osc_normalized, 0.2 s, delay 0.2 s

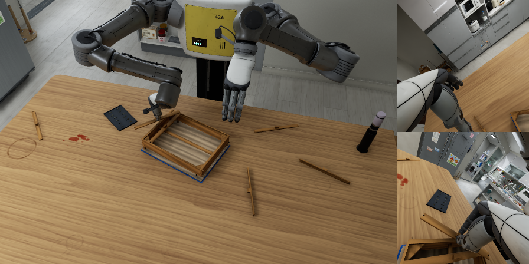R 442 -148 879, -6 -4 -100, -76 -65 7, 0, tips 17 39 134, 18 57 135, 7 48 67, -11 46 60. L 619 183 1180, 0 0 -100, -100 0 0, 104, tips 9 10 133, 25 -112 135, 7 -113 135, -11 -113 131. Base. Camera 1333 275 1816, -66 -18 -73, -26 97 -1

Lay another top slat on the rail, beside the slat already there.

[0.045, 0.162, -0.015, -0.007, -0.001, 0.307, 1.00, 0.000, 0.000, 0.000, 0.000, 0.000, 0.000, 0.000, 0.000, 0.000, 0.000, 0.000, 0.000, -0.001, 0.006, 0.000, 0.000, 0.000, 0.000, -1.00, 0.000, 0.000, 0.000, 0.000, 0.000, 0.000, 0.000, 0.000, 0.000, 0.000, 0.000, 0.000, 0.000, 0.000, 0.000]
